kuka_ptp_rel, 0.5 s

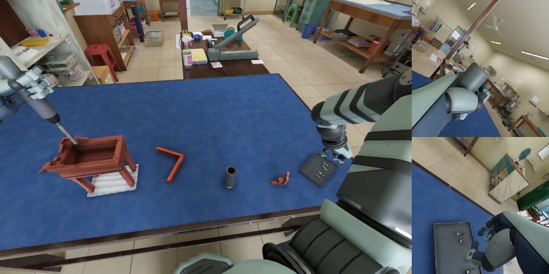R joints 153 43 -26 105 54 -7 61, 280 -614 833, 8 -4 -100, -57 -82 -1, 6, tips 14 26 91, 15 53 92, 5 37 62, -8 34 55. L joints 141 55 32 99 -38 -27 32, 517 137 1194, -24 -97 9, -97 23 -5, 0, tips 30 -55 86, 17 -30 59, 5 -30 58, -8 -26 53. Torso joints 628. Base. Head -23 48. Camera 127 -31 1360, 62 -26 -74, -38 -92 0

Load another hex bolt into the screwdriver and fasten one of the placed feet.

R: PTP_REL {A1 -1.08, A2 3.94, A3 -3.24, A4 -0.27, A5 -2.79, A6 5.24, A7 -0.17}
R: GRIP(5.9)
L: PTP_REL {A1 -0.11, A2 -0.02, A3 0.02, A4 -0.09, A5 -0.06, A6 -0.04, A7 0.01}
